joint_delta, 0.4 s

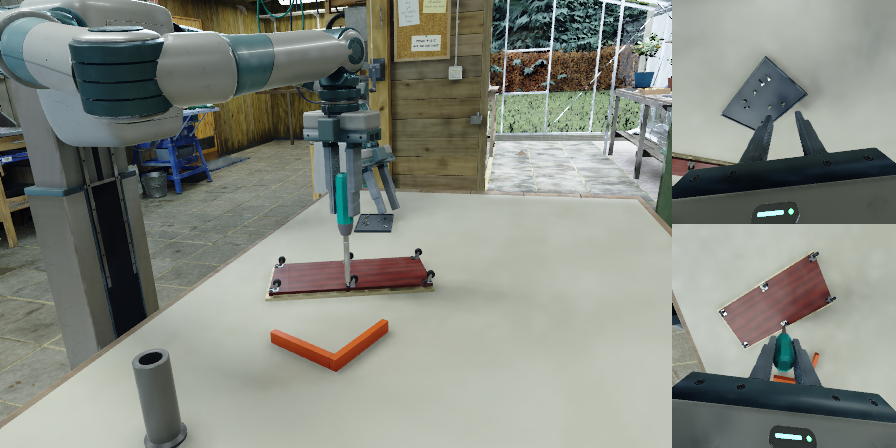R joints 80 30 -81 98 -99 94 -7, 620 -133 929, 0 0 -100, 96 -28 0, 28. L joints 72 63 -98 113 -122 49 -148, 591 317 801, 37 -21 -91, 49 87 0, 41. Torso joints 717. Base. Camera 882 -897 1156, -33 89 -30, 94 33 -5

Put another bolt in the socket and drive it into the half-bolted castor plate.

R497501498499497497498472 L499500500500499499501500 B500500500
